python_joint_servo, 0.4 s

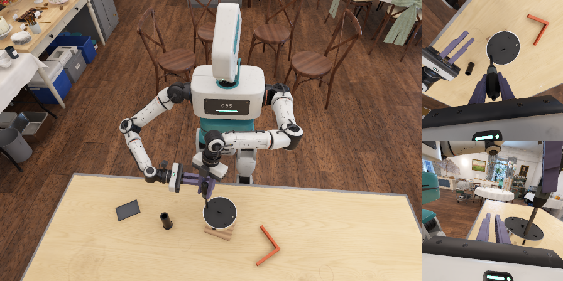R joints 28 56 -45 103 142 -55 90, 402 -77 982, -1 99 -12, 100 1 0, 14. L joints 101 4 -80 77 85 -90 43, 518 -72 1086, 27 -15 -95, 50 87 0, 30. Torso joints 376. Base. Camera 1013 21 2026, -63 -7 -77, -8 100 -3
right.servo_j([0.489, 0.977, -0.779, 1.800, 2.487, -0.962, 1.574])
right.gripper.move(0.014)
left.servo_j([1.757, 0.072, -1.392, 1.347, 1.491, -1.574, 0.758])
left.gripper.move(0.030)
torso.move(0.376)
base.move(0.000, 0.000, 0.000)

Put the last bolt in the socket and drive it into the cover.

right.servo_j([0.490, 0.976, -0.779, 1.799, 2.487, -0.963, 1.575])
left.servo_j([1.752, 0.071, -1.395, 1.344, 1.492, -1.572, 0.756])
left.gripper.move(0.000)
